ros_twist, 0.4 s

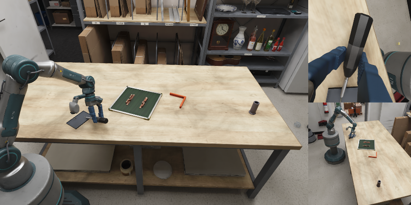R 390 -322 57, -42 -18 -89, -77 58 25, 32. Base. Camera -473 -708 926, 77 2 -63, 3 -100 1

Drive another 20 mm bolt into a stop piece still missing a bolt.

twist: {linear: {x: 0.015, y: 0.028, z: -0.004}, angular: {x: 0.00, y: 0.00, z: 0.00}}
gripper: {position: 0.001}
cmd_vel: {linear: {x: 0.000, y: 0.000}, angular: {z: 0.000}}
